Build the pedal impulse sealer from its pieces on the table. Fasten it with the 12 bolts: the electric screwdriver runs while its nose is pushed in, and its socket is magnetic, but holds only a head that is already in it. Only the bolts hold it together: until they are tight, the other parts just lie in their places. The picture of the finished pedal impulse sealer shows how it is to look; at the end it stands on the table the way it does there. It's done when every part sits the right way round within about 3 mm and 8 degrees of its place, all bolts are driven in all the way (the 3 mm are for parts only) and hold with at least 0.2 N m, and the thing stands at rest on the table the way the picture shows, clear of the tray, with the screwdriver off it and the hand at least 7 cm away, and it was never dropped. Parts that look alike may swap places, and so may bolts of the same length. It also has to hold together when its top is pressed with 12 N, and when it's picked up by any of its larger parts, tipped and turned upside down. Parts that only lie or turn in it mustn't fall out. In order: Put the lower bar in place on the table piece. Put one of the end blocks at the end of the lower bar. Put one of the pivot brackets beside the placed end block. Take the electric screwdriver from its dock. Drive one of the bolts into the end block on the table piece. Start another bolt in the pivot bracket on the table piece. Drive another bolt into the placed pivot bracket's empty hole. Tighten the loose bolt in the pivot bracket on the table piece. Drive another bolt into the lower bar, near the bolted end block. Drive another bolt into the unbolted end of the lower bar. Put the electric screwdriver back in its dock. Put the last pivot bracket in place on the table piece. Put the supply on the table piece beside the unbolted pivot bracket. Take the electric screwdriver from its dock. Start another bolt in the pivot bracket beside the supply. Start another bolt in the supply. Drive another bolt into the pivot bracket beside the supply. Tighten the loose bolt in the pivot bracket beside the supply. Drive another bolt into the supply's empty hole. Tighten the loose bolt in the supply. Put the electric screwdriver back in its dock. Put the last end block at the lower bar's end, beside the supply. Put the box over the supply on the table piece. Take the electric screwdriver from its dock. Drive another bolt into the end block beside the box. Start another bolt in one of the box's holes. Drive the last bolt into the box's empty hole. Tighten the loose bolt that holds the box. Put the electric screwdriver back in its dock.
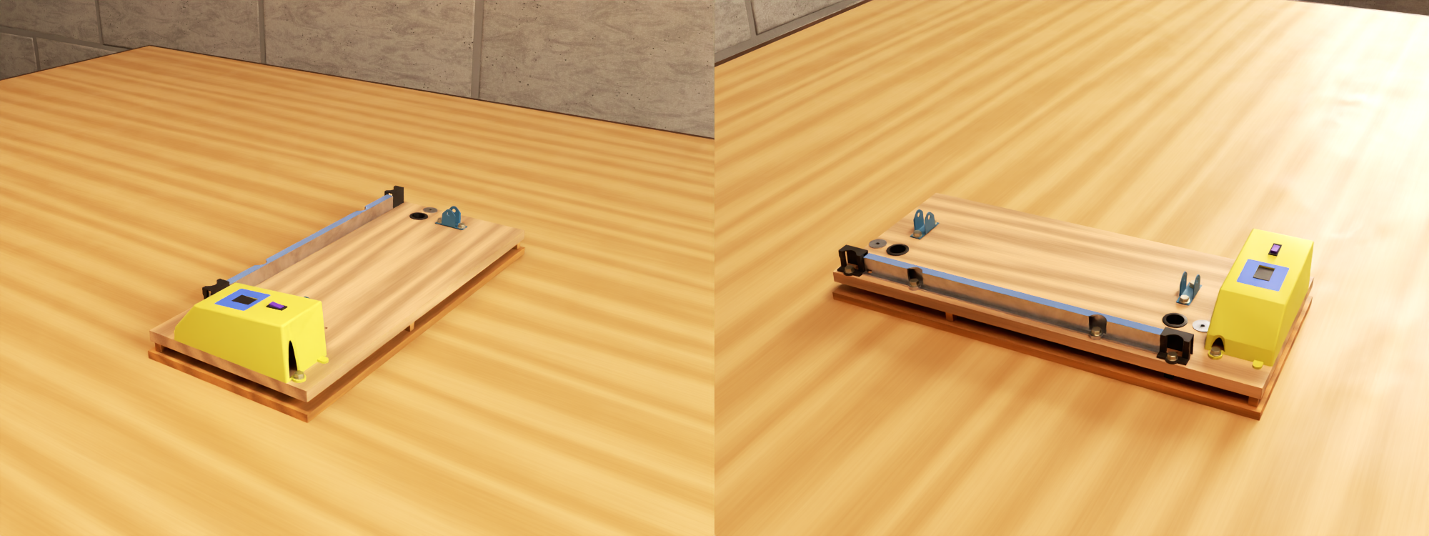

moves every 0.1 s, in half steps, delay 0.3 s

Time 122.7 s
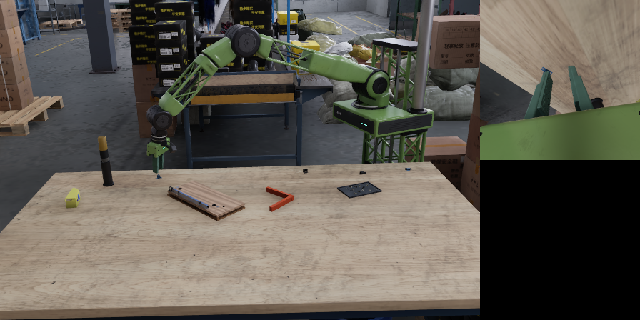C521 R404701737486599506471502404030e501569764

R488516525
R494516513500498500500
R498510503500498500500
R500502500
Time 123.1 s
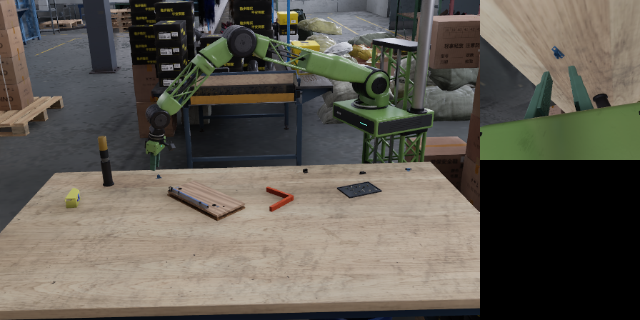C521 R400704744484599506478502403030e498571769

hold
hold
hold
hold
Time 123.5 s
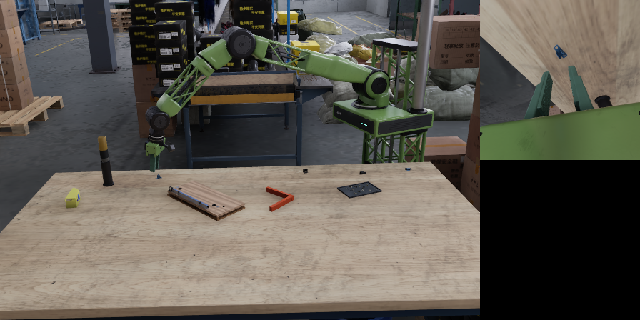C521 R400705745484599506478502402030e498571770

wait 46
R500498500
R500488500
R501480498500498500500
R505484496499488497500
R507498493500480493491
R508506491500474490500
R510510492501472488500
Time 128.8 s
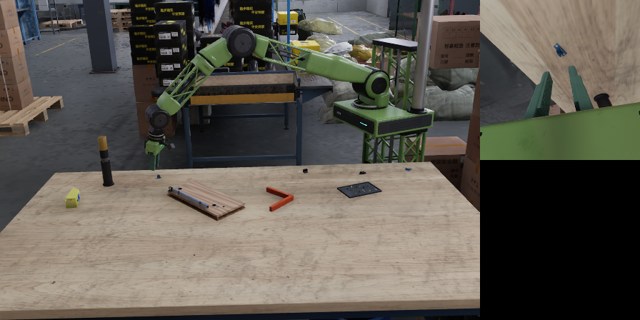C521 R400702745484599505480502402030e499569770

R509512494501470488500
R506512492500470490500
R506510495500472490500
R505510496501476491500
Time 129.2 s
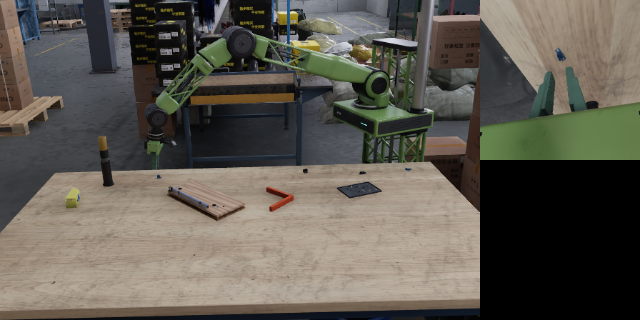C521 R402704743491600503500503400021e497573770

R504512498500480493500
R502510497499484494500
R501510498501490496500
R501514498501494498500
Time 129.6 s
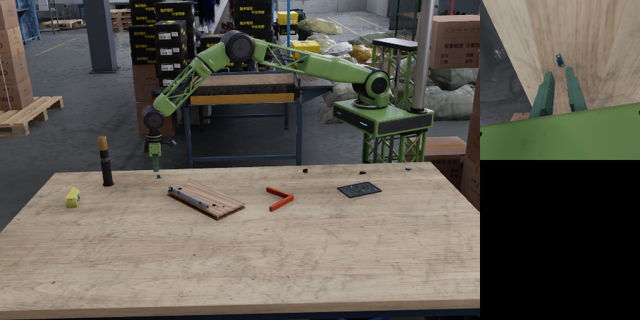C521 R403706741498600502521503402021e496577770

R501512498
hold
hold
hold
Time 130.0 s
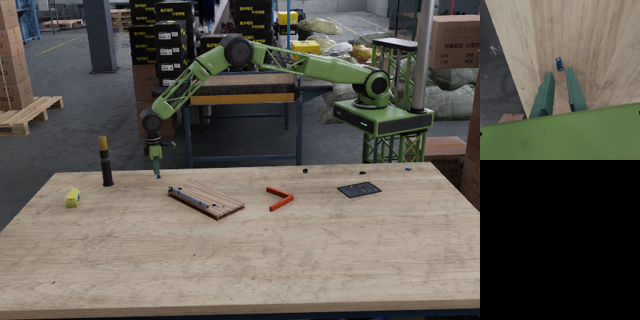C521 R403709741500600502528502404021e495580769

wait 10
R502502501
R503506499
R503510499
R501512498
R500512500
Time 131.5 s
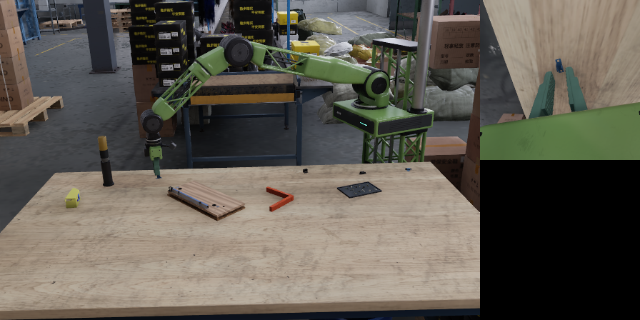C521 R404710741500600502528502404021e495580769

R500512500
R500512500
R500510500
R500508500
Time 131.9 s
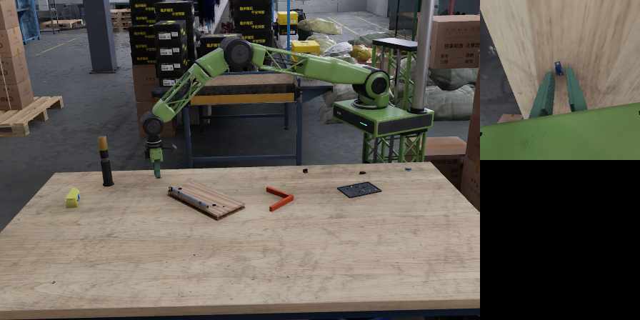C521 R404712741500600502528502404021e495581769

R500506500
hold
R500502500
R500502500
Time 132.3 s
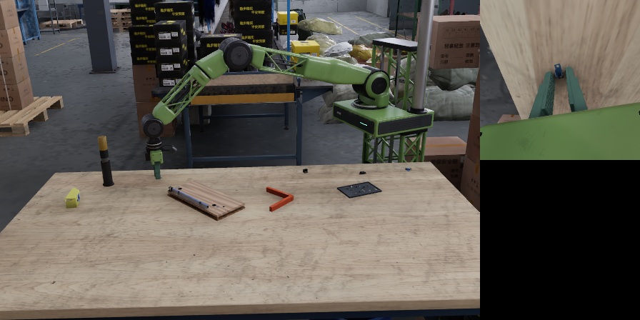C521 R404714741500600502528502404021e494583769

R500504500
hold
R500504500
hold
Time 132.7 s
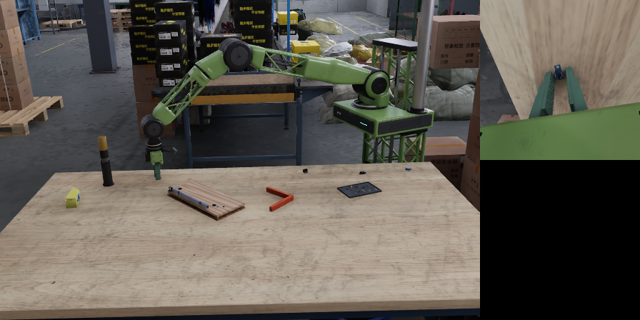C521 R404715741500600502528502404021e494583769

R500500500
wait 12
R500498500500500500487
hold
hold
hold
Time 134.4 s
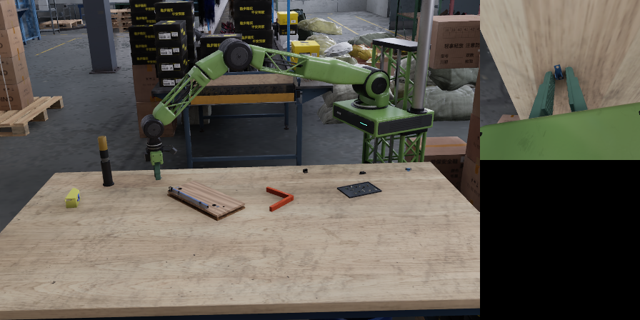C521 R404715741500600502528502404010e494583769

hold
R500500500500500500497
hold
hold
hold
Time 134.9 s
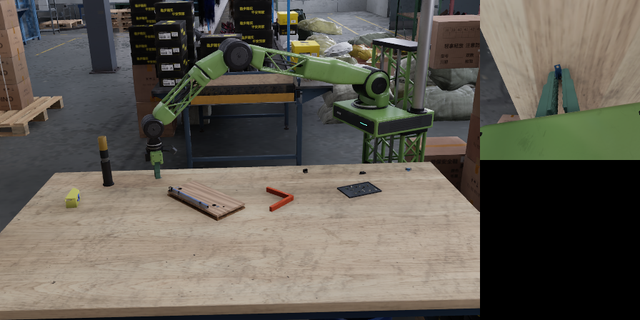C521 R404715741500600502528502404009e494583769

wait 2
R501486498
R502470497
R511466491500512500500
R518474484498526499500
R520484482498532499500
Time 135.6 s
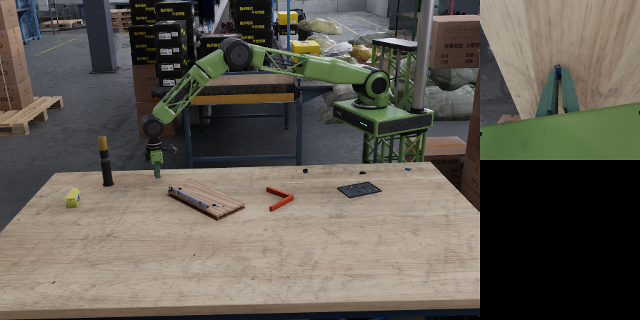C521 R404711741500600502528502404009e495580769

R518488484501534498500
R516494484501536498500
R514496483500536500500
R515496486500536500500
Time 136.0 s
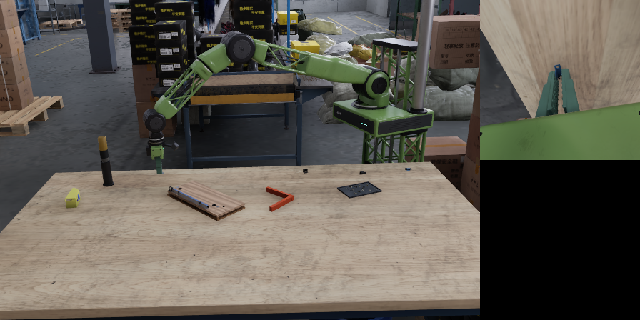C521 R408707737501600502506502400009e497575767

R516496484500534500500
R516496484500534500500
R516496484498536499500
R516498484498536499500
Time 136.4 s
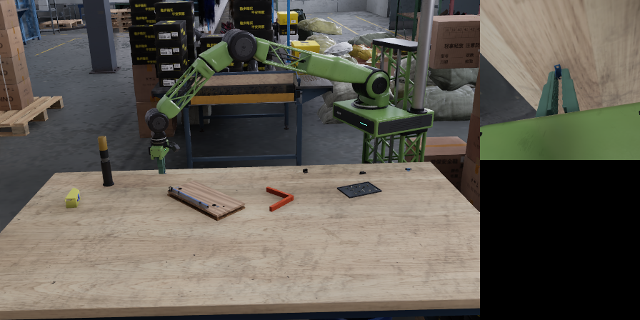C521 R412706734501600502475502403009e499573764

R515498486500536500500
R515498486500536500500
R516498487500536500500
R516500487501534498500
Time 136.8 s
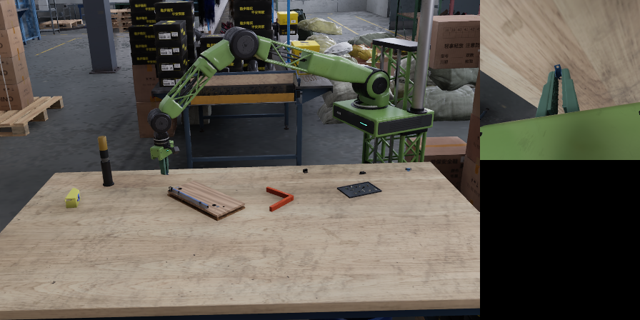C521 R415706731502600501452502412009e501570762

R516498484500534500500
R516498484500536500500
R516496484500536500500
R516498484500536500500
